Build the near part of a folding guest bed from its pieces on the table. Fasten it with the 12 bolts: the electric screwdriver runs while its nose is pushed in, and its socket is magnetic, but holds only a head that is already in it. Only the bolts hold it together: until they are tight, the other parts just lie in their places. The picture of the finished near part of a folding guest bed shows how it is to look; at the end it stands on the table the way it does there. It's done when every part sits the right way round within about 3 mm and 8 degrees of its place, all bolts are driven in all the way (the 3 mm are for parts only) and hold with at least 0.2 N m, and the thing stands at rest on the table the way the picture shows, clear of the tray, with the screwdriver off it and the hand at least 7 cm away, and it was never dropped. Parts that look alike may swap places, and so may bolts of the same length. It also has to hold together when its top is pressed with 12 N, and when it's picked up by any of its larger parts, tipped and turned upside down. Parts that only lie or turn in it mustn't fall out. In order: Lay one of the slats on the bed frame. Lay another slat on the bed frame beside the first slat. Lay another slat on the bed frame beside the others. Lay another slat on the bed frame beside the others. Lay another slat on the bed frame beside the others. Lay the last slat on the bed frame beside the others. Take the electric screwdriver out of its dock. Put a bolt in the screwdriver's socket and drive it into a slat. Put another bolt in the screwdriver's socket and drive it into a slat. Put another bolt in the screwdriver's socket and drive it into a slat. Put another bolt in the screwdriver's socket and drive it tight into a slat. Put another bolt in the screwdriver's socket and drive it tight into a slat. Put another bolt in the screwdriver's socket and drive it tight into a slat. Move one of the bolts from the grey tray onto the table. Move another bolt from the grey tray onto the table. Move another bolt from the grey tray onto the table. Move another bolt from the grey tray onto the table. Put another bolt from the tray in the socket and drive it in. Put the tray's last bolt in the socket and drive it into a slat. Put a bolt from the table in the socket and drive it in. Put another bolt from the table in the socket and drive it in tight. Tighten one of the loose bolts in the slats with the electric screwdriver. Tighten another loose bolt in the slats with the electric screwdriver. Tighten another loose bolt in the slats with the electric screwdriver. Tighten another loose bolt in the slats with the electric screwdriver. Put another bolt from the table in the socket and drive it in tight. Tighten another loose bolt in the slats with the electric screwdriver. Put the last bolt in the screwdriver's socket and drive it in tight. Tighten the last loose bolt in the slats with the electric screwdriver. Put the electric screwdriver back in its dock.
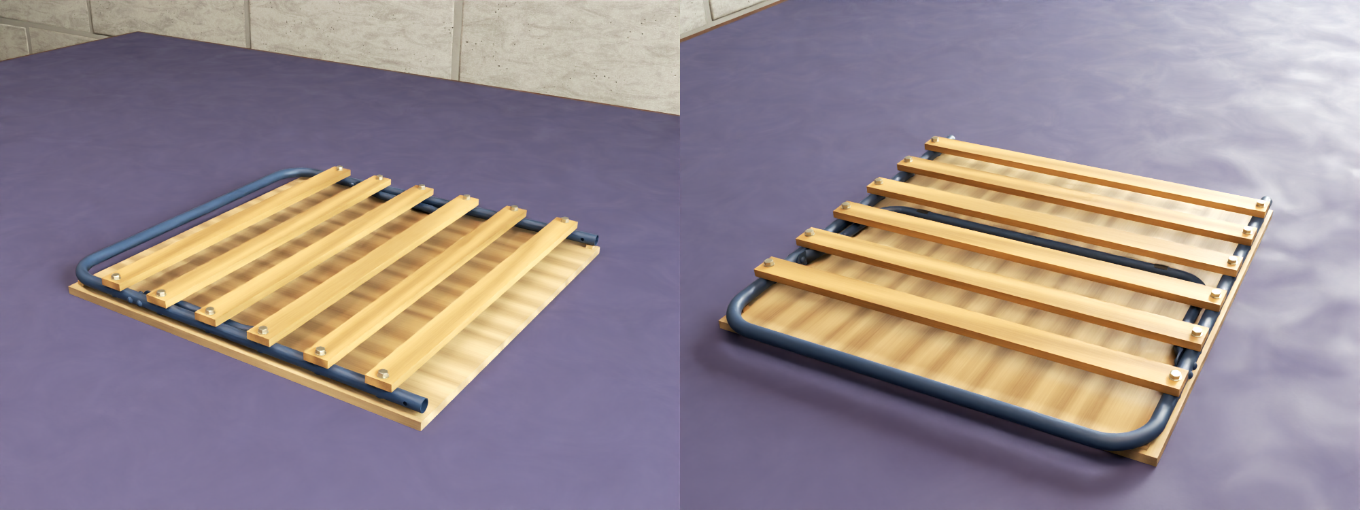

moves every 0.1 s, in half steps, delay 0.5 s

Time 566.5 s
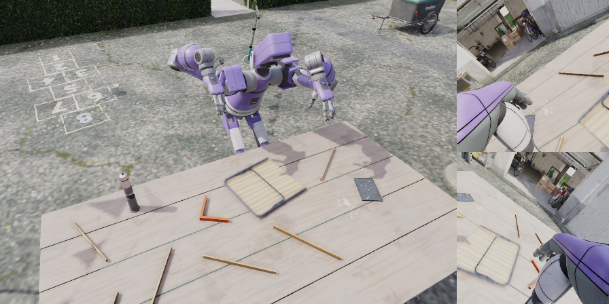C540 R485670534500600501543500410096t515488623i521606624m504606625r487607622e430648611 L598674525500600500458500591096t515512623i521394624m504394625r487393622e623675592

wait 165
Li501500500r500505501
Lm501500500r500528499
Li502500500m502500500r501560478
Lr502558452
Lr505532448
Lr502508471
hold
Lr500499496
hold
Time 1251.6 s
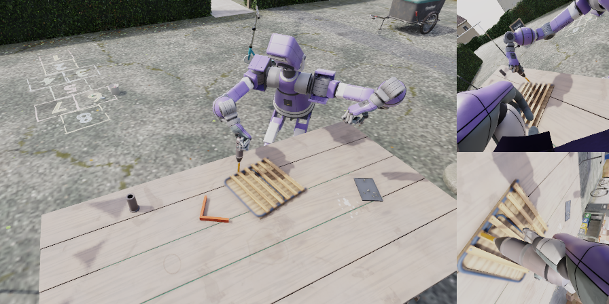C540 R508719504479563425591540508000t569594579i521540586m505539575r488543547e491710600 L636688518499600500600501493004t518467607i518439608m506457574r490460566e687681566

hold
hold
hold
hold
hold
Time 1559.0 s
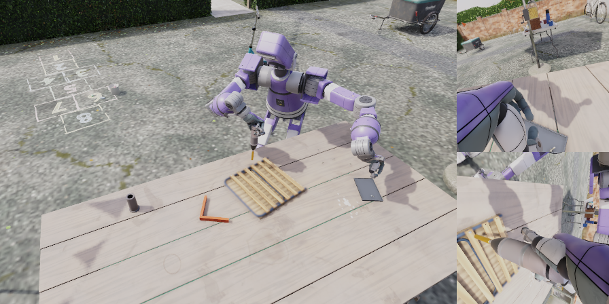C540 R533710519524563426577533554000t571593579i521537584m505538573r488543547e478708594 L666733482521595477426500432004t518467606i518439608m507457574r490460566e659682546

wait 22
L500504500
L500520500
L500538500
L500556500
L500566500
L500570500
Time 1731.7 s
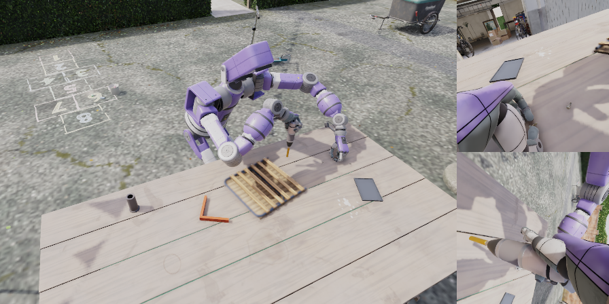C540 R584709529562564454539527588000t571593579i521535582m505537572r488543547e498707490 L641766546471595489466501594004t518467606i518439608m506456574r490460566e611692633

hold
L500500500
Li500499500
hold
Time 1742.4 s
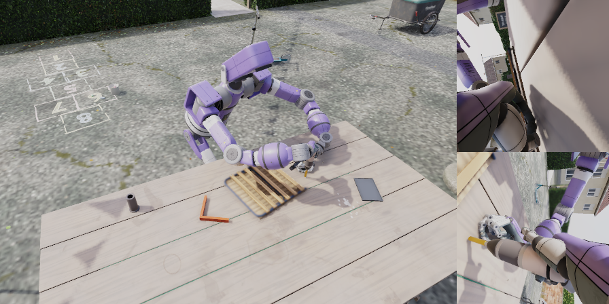C540 R605724503580560506491502600000t571593579i521535582m505537572r488543547e504713496 L595764518486545412599500485000t518459605i519446607m507456568r490458560e606713620

hold
hold
hold
hold
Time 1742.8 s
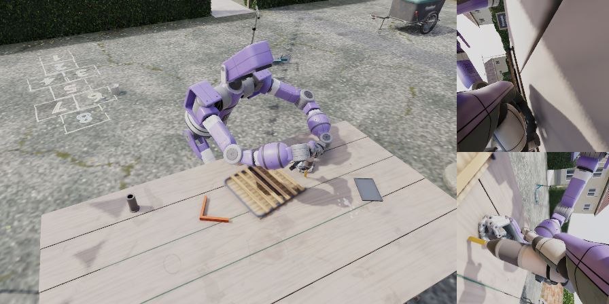C540 R605724503580560506491502600000t571593579i521535582m505537572r488543547e504713496 L595764518487545412599500485000t518459605i519446607m507456568r490458560e607713620

hold
hold
hold
Lt501498500
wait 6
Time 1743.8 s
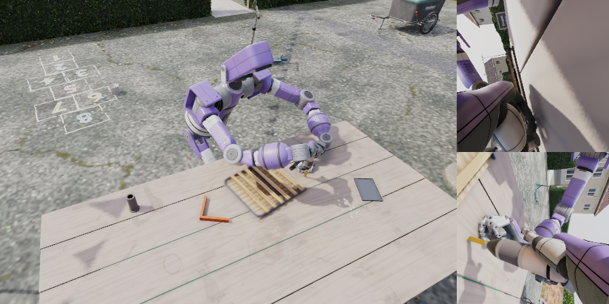C540 R605724503580560506491502600000t571593579i521535582m505537572r488543547e504713496 L595764518487545412599500485000t518459606i519446607m507456568r490458560e607713620

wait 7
R500500500
hold
R498502501
R498502501
hold
R500500500
R500502500
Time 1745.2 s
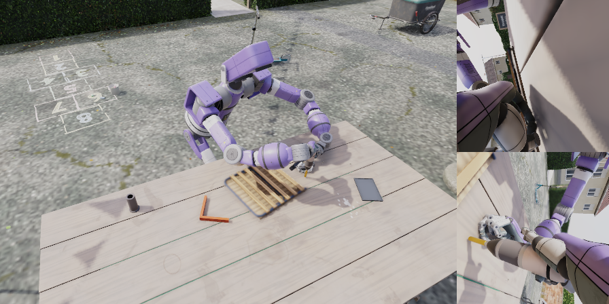C540 R605724503580560506491502600000t571593579i521535582m505537572r488543547e505713496 L595764518487545412599500485000t518459606i519446607m507456568r490458560e607713620

hold
R498502501
hold
R500498500 L500500500
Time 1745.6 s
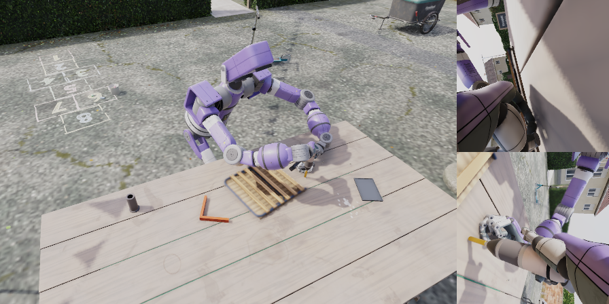C540 R605725503580560506491502600000t571593579i521535582m505537572r488543547e504714496 L595764518487545412599500485000t518459606i519446607m507456568r490458560e607713620

R500498500
hold
hold
hold
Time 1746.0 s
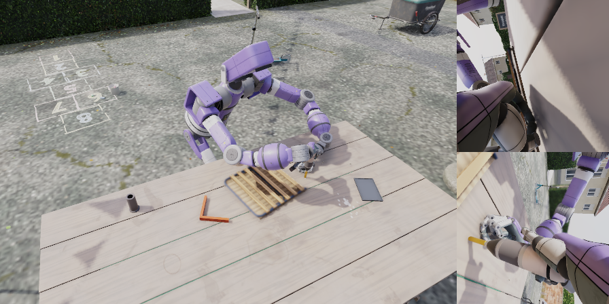C540 R604725503580560506491502600000t571593579i521535582m505537572r488543547e504714496 L595764518487545412599500485000t518459606i519446607m507456568r490458560e607713620

hold
hold
hold
hold
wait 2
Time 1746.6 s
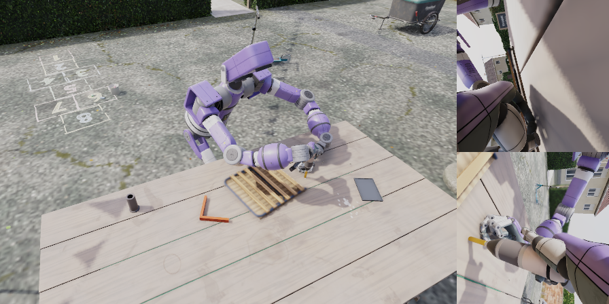C540 R605725503580560506491502600000t571593579i521535582m505537572r488543547e504714496 L595764518487545412599500485000t518459606i519446607m507456568r490458560e607713620

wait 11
R500494500
R500484500
R501474502
R501470506
R503470512
R506472517501500502500
R508478521503500501500
R509484520
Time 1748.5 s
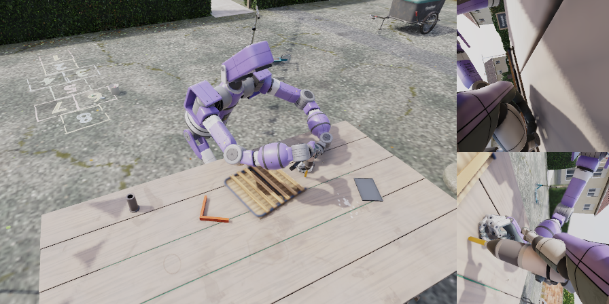C540 R605723503580560506491502600000t571593579i521535582m505537572r488543547e505713496 L595764518487545412599500485000t518459606i519446607m507456568r490458560e607713620

R506488513
hold
hold
R500498500
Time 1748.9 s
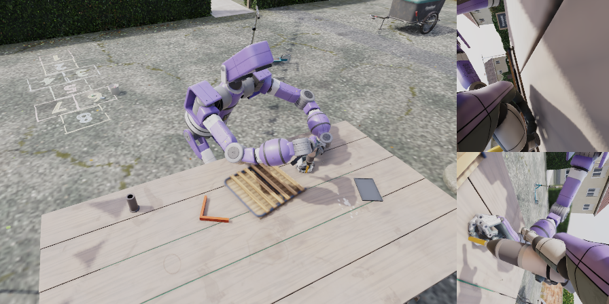C540 R606718507580560506491501600000t571593579i521535582m505537572r488543547e506711496 L595764518487545412599500485000t518459606i519446607m507456568r490458560e607713620

hold
hold
hold
hold
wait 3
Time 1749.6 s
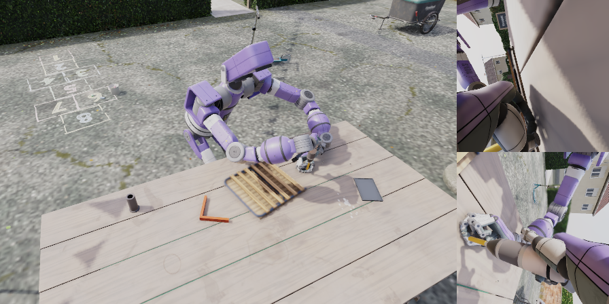C540 R607716508580560506491501600000t571593579i521535582m505537572r488543547e507711497 L595764518487545412599500485000t518459606i519446608m507456568r490458560e607713620

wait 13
Li500502499
hold
hold
hold
R496502502
R493506503 L500502500
R490512502
R490514502 L500504500
R490514502
R494510501
R496510502
hold
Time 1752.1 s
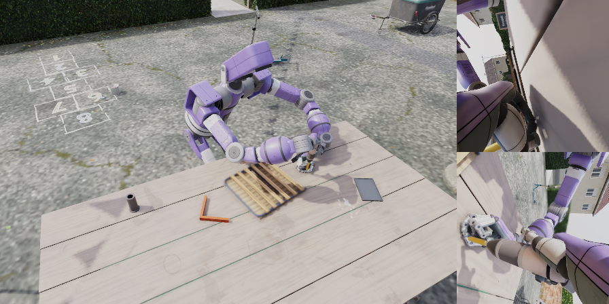C540 R606717509580560506491501600000t571593579i521535582m505537572r488543547e506712497 L595764518487545412599500485000t518459606i519446608m507456568r490458560e607713620

R501504502
hold
hold
R500500500
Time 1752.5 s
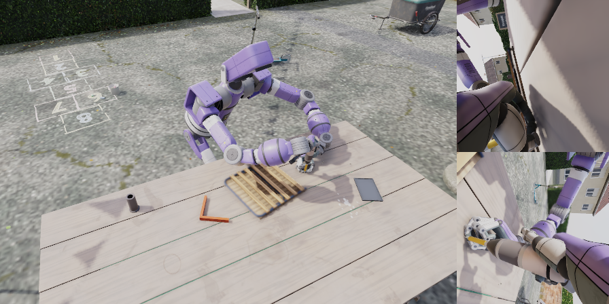C540 R605720509580560506492501600000t571593579i521535582m505537572r488543547e504714497 L595764518487545412599500485000t518459606i519446608m507456568r490458560e607713620

R500502500
hold
R500502500
hold
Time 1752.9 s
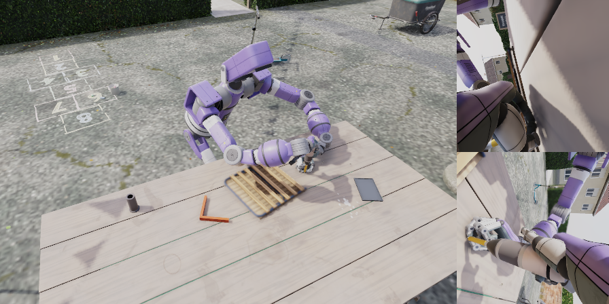C540 R605721509580560506491501600000t571593579i521535582m505537572r488543547e505715497 L595764518487545412599500485000t518459606i519446608m507456568r490458560e607713620

hold
R501500502
hold
hold
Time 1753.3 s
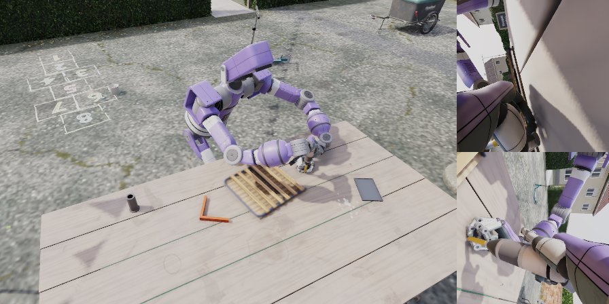C540 R605722509580560506491501600000t571593579i521535582m505537572r488543547e505715497 L595764518487545412599500485000t518459606i519446608m507456568r490458560e607713620

hold
Lt502497498i501503498
Lt502496497i501505497m500500498r500500499
Lt502495497m500500497r500499498
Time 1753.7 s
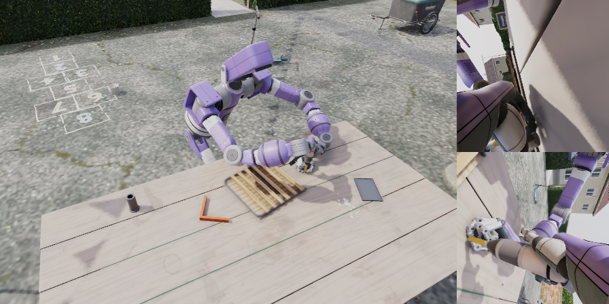C540 R605722510580560506491501600000t571593579i521535582m505537572r488543547e505715497 L595764518487545412599500485000t518459606i519446608m507456568r490458560e607713620

Lr500499497
Lm500499497
Lr500500498
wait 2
R500502500
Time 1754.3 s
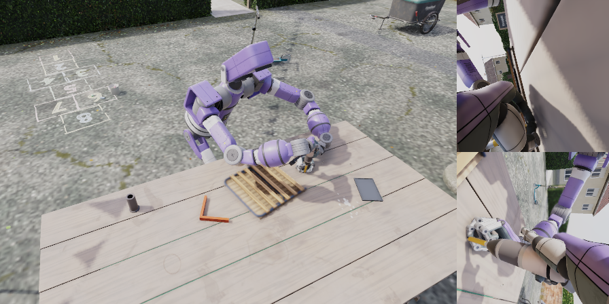C540 R605722510580560506491501600000t571593579i521535582m505537572r488543547e505715497 L595764518487545412599500485000t518459606i519446607m507456565r490457558e607713620

R500504500
R501506502
R501508502
R501508502
hold
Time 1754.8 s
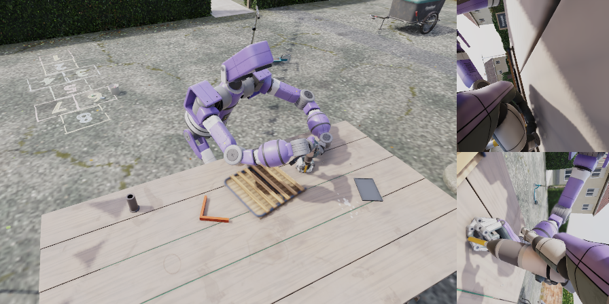C540 R605722510580560506491501600000t571593579i521535582m505537572r488543547e505715497 L595764518487545412599500485000t518459606i519446607m507455563r490457556e607713620

hold
hold
hold
Lm500500499
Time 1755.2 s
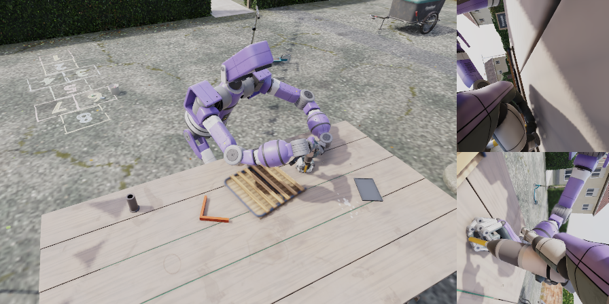C540 R605723510580560506491501600000t571593579i521535582m505537571r488543547e505715497 L595764518487545412599500485000t518459606i519446607m507455563r490457556e607713620

hold
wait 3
R500502500
R500498500
R499494498
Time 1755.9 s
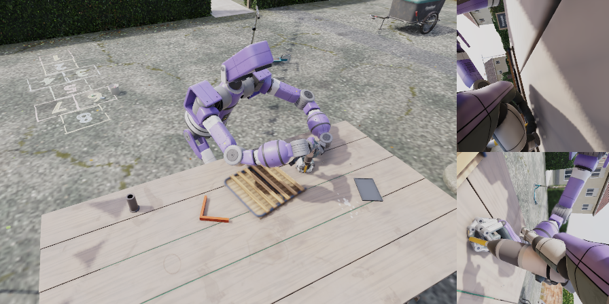C540 R605723510579560506491501600000t571593579i521535582m505537571r488543547e505715497 L595764518487545412599500485000t518459606i519446607m507455562r490457556e607713620

R499492498
R498486496
R497480495
R499476494
R504476494 Lt502496498i501505498
R509478496 L498504501t500497498m500500501
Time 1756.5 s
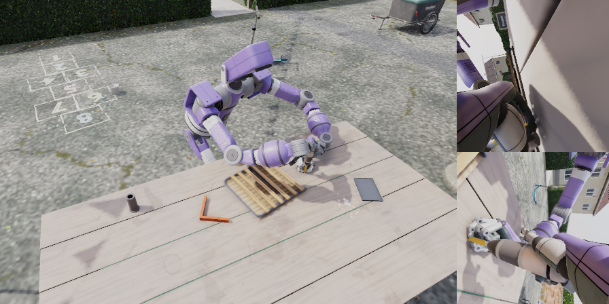C540 R605723510580560506491501600000t571593579i521535582m505537572r488543547e505715497 L595764518487545412599500485000t518459606i519446607m507455562r490457556e607713620

R511480495 Lt500496498
hold
hold
hold
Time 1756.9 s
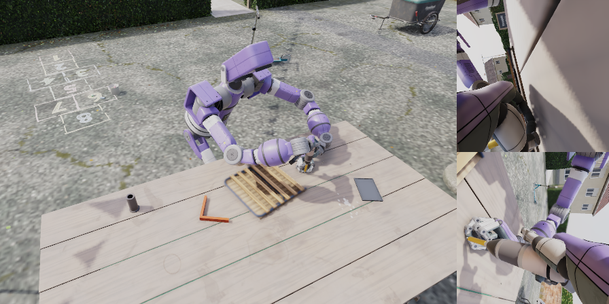C540 R605719509580560506491501600000t571593579i521535582m505537572r488543547e505713497 L595764518487545412599500485000t518458605i519447607m507455562r490457556e607713620

R500498500
Lm500500499
hold
hold
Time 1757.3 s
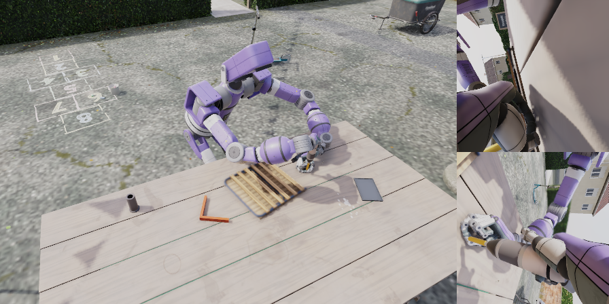C540 R606716508580560506491501600000t571593579i521535582m505537572r488543547e507711497 L595764518487545412599500485000t518458605i519447607m507455563r490457556e607713620

hold
hold
hold
hold
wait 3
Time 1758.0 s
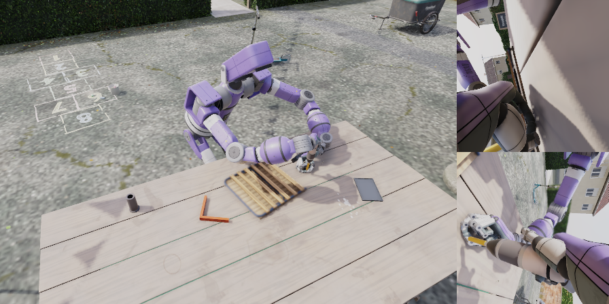C540 R606716508580560506491501600000t571593579i521535582m505537572r488543547e507711497 L595764518487545412599500485000t518458605i519447607m507455562r490457556e607713620

hold
hold
hold
hold
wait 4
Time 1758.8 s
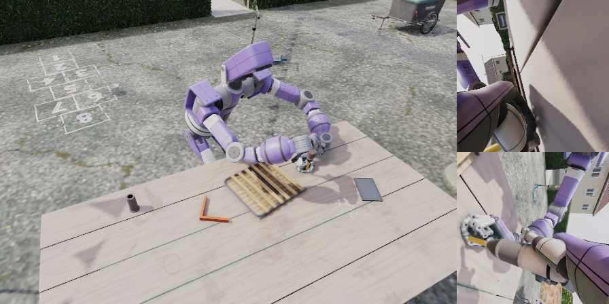C540 R606716508580560506491501600000t571593579i521535582m505537572r488543547e507711497 L595764518487545412599500485000t518458605i519447607m507455562r490457556e607713620

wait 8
R497492493 L502496508t500497498i500503498m500500502r500500501
R491482482 L502486519t500501500i500500499m499501506r500501505
R487470473 L505472529t500506501i499494500m499501510r500503507
R485460467 L504460531502498499500t500503501i500497501m500501505r500501506
R478454459496502502500 L506448531506492499500t500507501i499493501m500500502r500501505
R471450452493504503500 L508438527511486499500m500500502r500500504
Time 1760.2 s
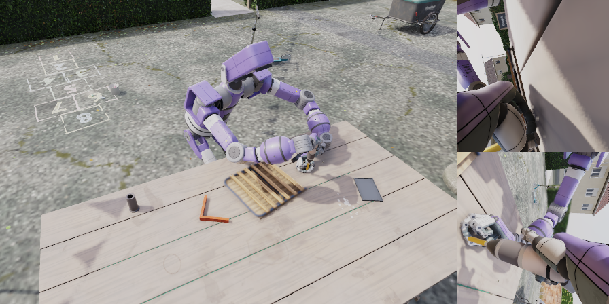C540 R606716508580560506491501600000t571593579i521535582m505537572r488543547e507711497 L595764518487545412599500485000t518458605i519447607m507455562r490457556e607713620

R458458445489506505500e471466472 L511436519518476500500m500501503
R448468436485506505500 L518438514525464501500i500499500m500500502r500500501
R441488433483506506500 L520450510531456505500m500500502
R443504432483506506500 L522460509532452507500
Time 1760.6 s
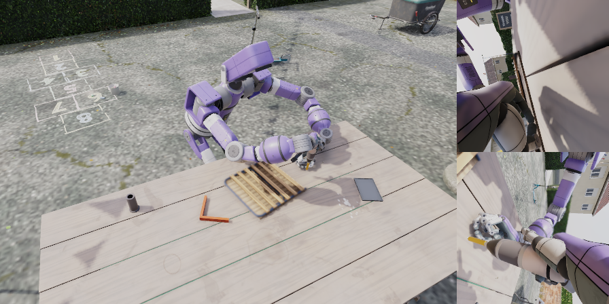C540 R604710502580560506492501600000t571593579i521535582m505537572r488543547e506706494 L596758524488547412599500487000t518462606i519443608m506457570r490459563e609707629

R447522435485506505500 L524474509534450510500e504430505
R450534442486506504500 L524484509535450512500m500499501
R461542455489506505500 L526488508535450517500
R471544467492504506500 L528492507534448519500
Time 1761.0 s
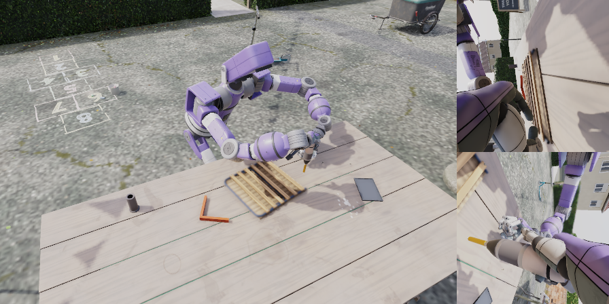C540 R594702489579562497495510599000t571593579i521535582m505537572r488543547e499700488 L600745528506559420600500508004t518467606i518439608m506457573r490460566e610695637

R486528485 L528496507530448521500
L528498509527448525500
R498498501 L530502508524448528500
L530506508523448529500
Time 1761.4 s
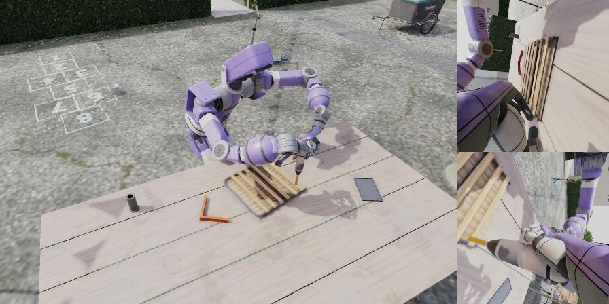C540 R583708475577563487500521598000t571593579i521535582m505537572r488543547e490703485 L606741530527578443590501543004t518467606i518439608m506457574r490460566e611681637

L531508510521448530500e501492484
L533510509517448532500
R500498500 L536516510514448533500
L535522512511448537500
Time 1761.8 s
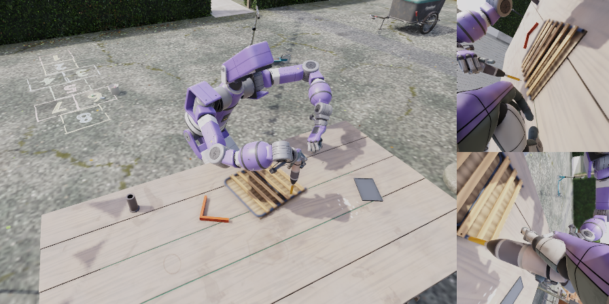C540 R580713472575564485500523597000t571593579i521535582m505537572r488543547e488704485 L612741533528592472567502574004t518467606i518439608m506456575r490460566e611672632

L535520512506450537500
L536526514504448536500
L533534513500452533500
L531542514498454532500
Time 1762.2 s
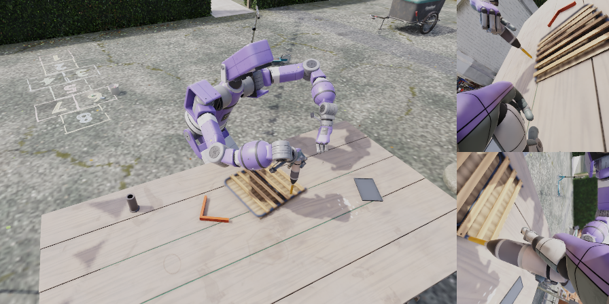C540 R580713472575564484500523597000t571593579i521535582m505537572r488543547e487703485 L618743535513599494535502594004t518467606i518439608m506456575r490460566e611671629

L526548512497462526500
L520546508497472517500
L512532506498484510500
hold
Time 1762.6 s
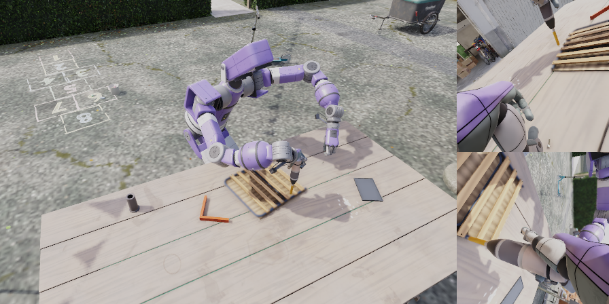C540 R580713472575564484500523597000t571593579i521535582m505537572r488543547e487703485 L625748538487599499497501600004t518467606i518439608m506456575r490460566e611675629

hold
hold
hold
hold
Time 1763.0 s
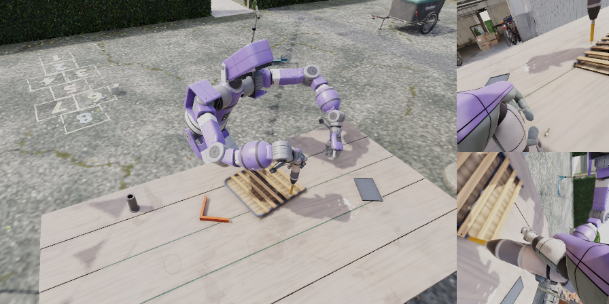C540 R580713472575564484500523597000t571593579i521535582m505537572r488543547e487703485 L629758540471595492473500596004t518467606i518439608m506456575r490460566e612681630

hold
hold
hold
hold
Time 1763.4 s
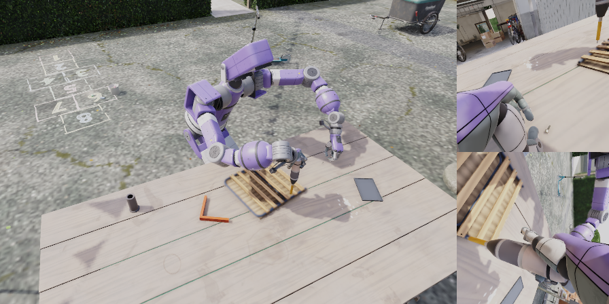C540 R580713472575564484500523597000t571593579i521535582m505537572r488543547e488703485 L629758540470595491472500596004t518467606i518439608m506456575r490460566e612682630

hold
hold
hold
hold
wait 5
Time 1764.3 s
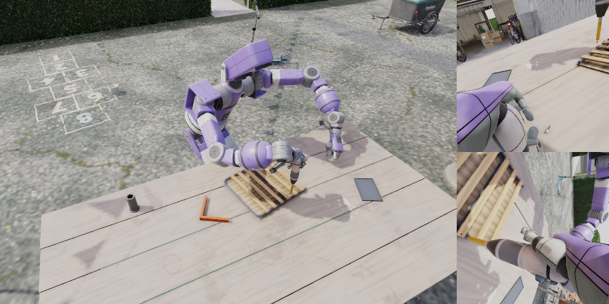C540 R580713472575564484500523597000t571593579i521535582m505537572r488543547e488703485 L629758540470595491472500596004t518467606i518439608m506456575r490460566e612682630

hold
hold
hold
hold
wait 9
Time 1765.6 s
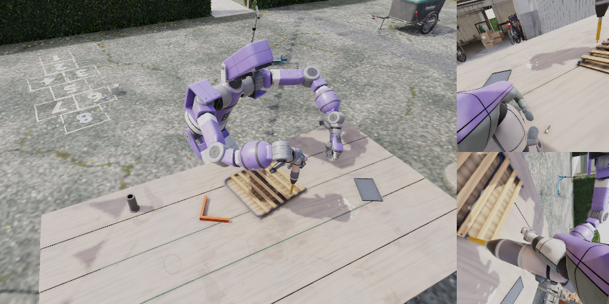C540 R580713472575564484500523597000t571593579i521535582m505537572r488543547e488703485 L629758540470595491472500596004t518467606i518439608m506456575r490460566e612682630

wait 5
R498498501
R493502499
R489506496
R488508494500500500500
R489506496
hold
hold
hold
hold
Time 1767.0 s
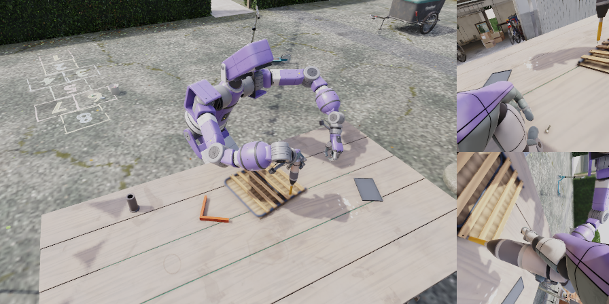C540 R579714471575564484500523597000t571593579i521535582m505537572r488543547e486704485 L629758540470595491472500596004t518467606i518439608m506456575r490460566e612682630

hold
hold
hold
hold
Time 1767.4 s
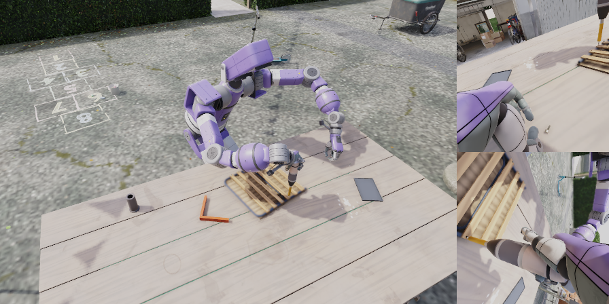C540 R578715471576563484500523597000t571593579i521535582m505537572r488543547e485705485 L629758540470595491472500596004t518467606i518439608m506456575r490460566e612682630

hold
hold
hold
hold
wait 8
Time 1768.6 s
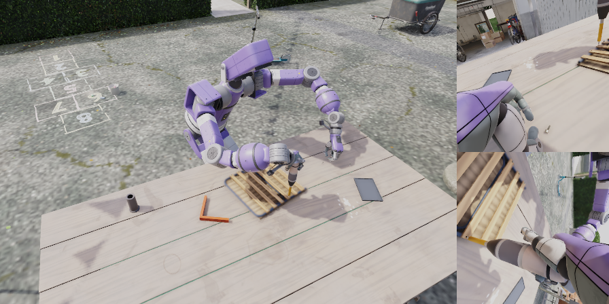C540 R578715471576563484500523597000t571593579i521535582m505537572r488543547e485705485 L629758540470595491472500596004t518467606i518439608m506456575r490460566e612682630

hold
hold
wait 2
R498500501
hold
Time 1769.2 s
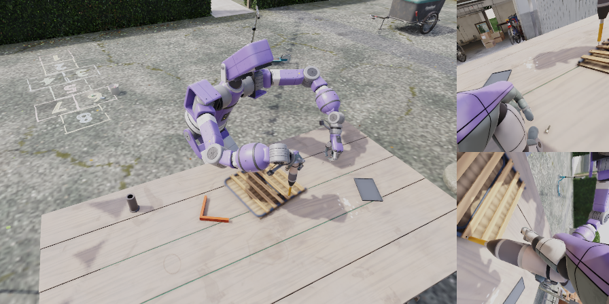C540 R578715471576563484500523597000t571593579i521535582m505537572r488543547e485705485 L629758540470595491472500596004t518467606i518439608m506456575r490460566e612682630

R498502501
hold
R498500501
R498500501
hold
R498500501
R498500501
